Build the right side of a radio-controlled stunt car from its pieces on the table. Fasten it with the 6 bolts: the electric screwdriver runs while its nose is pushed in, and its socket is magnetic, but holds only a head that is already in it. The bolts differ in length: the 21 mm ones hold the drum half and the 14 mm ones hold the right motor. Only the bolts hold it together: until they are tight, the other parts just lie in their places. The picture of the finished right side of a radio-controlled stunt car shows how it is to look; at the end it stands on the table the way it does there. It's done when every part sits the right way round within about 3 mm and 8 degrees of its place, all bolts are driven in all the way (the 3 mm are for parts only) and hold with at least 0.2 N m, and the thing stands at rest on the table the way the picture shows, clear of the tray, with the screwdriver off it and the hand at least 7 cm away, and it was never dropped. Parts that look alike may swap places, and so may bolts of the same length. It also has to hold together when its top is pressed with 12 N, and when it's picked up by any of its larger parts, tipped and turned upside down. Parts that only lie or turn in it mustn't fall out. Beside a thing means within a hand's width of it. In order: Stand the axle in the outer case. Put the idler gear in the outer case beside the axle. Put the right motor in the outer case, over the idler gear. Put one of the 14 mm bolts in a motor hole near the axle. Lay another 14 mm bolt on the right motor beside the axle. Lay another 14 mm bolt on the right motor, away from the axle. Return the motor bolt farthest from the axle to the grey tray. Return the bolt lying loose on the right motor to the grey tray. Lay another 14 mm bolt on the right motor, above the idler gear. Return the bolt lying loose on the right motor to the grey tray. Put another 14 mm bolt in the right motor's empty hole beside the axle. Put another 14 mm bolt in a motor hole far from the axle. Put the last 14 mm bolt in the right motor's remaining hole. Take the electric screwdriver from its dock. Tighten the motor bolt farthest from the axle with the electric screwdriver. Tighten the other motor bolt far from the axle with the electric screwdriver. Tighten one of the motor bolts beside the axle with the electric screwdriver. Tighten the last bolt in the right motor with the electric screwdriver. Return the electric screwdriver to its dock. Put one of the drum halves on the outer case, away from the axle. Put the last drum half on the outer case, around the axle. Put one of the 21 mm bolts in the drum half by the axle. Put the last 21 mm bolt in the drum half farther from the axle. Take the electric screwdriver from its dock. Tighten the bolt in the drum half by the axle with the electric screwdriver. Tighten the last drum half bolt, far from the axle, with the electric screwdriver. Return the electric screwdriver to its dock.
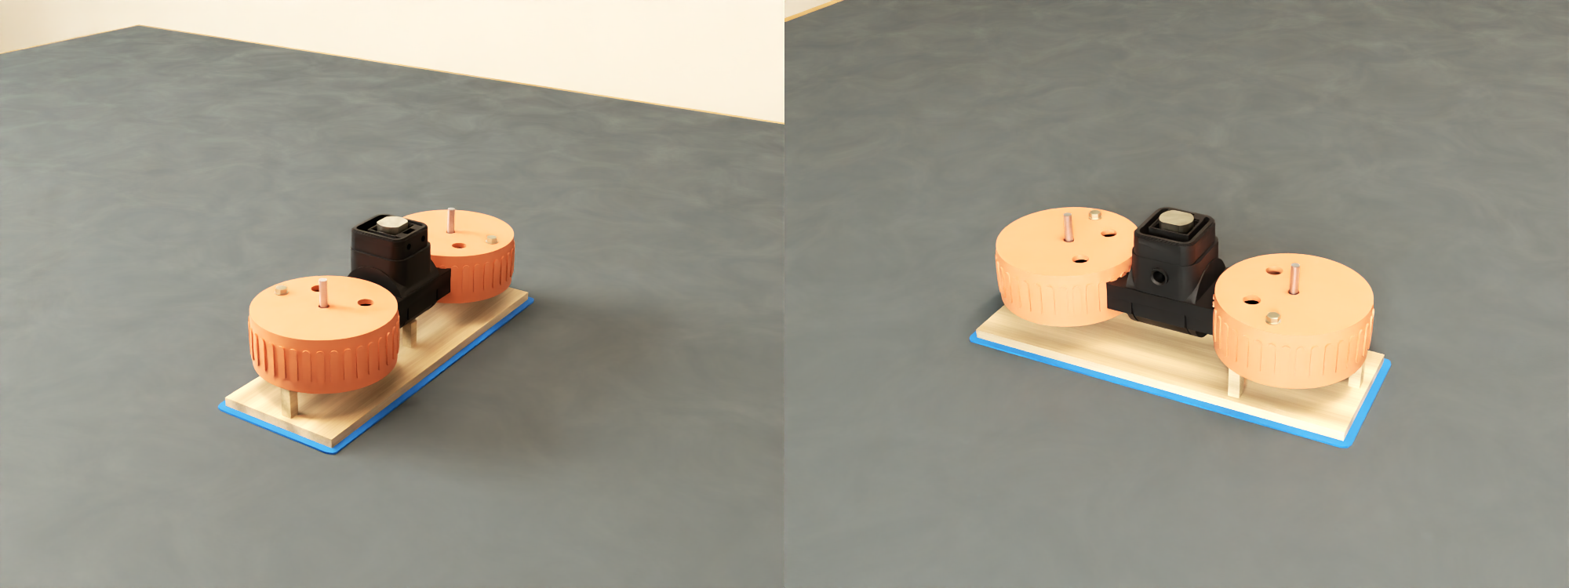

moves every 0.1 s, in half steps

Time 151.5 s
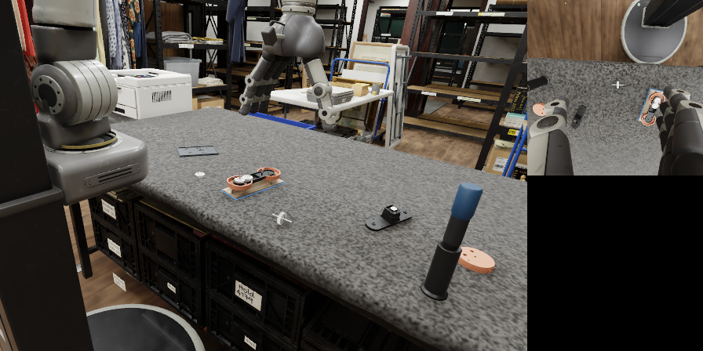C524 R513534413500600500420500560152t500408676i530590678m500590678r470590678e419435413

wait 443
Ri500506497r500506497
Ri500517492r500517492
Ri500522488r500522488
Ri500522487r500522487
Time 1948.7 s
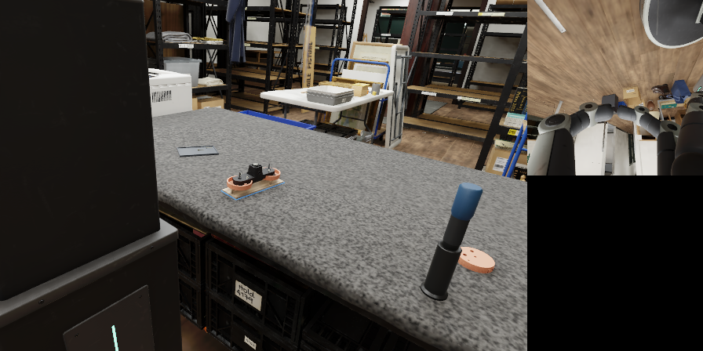C524 R367567456447580471547500412004t500485658i530623659m500513660r470625657e409472385

R520500509500506500500 B500500464
R519500511500506500500 B500500458
R520500509500504500500 B500500453
R521500507500504500500 B500500447
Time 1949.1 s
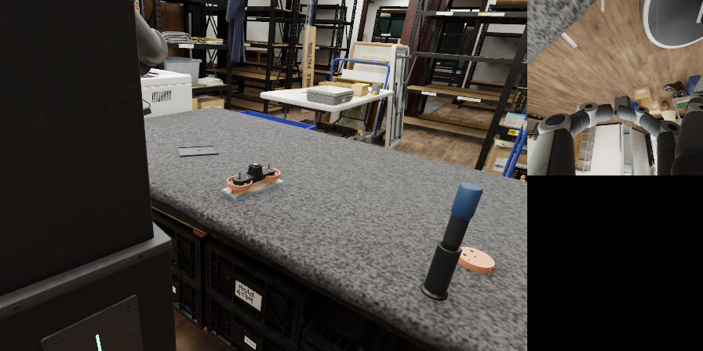C524 R385567464442580481531500405004t500485658i530623659m500513660r470625657e413473387

R518500505500506500500 B500500442
R518500505500506500500 B500500437
R518500505500504500500 B500500433
R517500502500504500500 B500500429
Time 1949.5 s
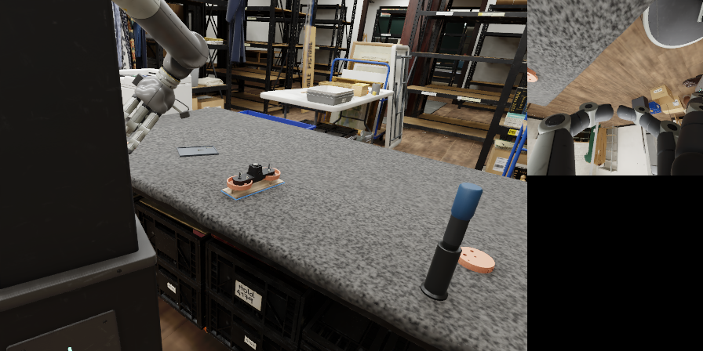C524 R412567469440580495508500400004t500485658i530623659m500513660r470625657e420473388

R515500501500504500500 B500500426
R513500501500504500500 B500500423
R512500500 B500500421
R508500498500502500500 B500500419
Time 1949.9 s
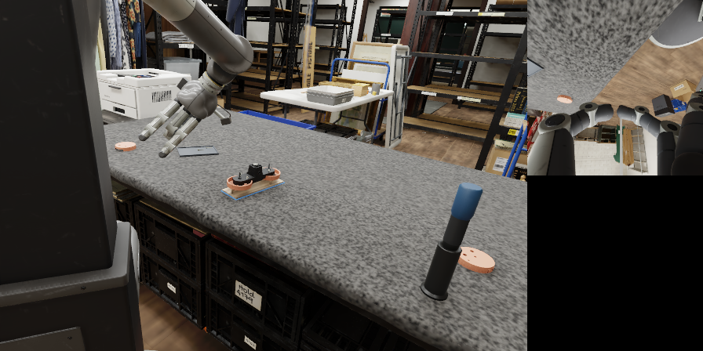C524 R442567468440579511482500402004t500485658i530623659m500513660r470625657e428473388

R505500498 B500500418
R505500498500502500500 B500500417
B500500417
R503498499 B500500417
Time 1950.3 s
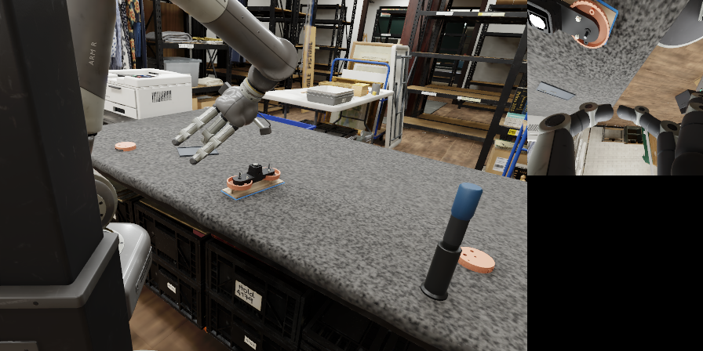C524 R470567459445579526456500410004t500485658i530623659m500513660r470625657e436473385

R500498500 B500500418
R497500501 B500500420
R496500503 B500500422
R495500504500498500500 B500500425
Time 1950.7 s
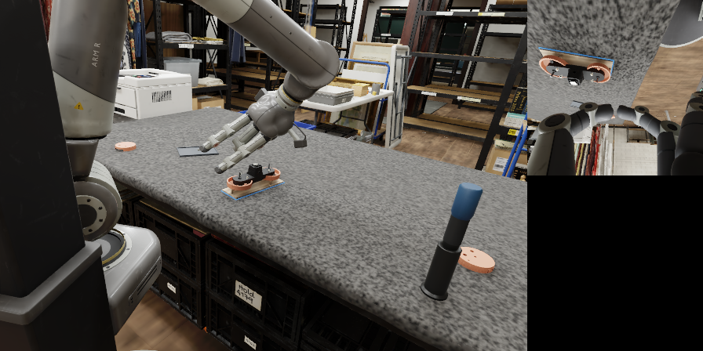C524 R494567444453579539436500423004t500485658i530623659m500513660r470625657e443473381

R493500505 B500500428
R492500507501498498500 B500500432
R491500509501496498500 B500500436
R490500510500496500500 B500500441
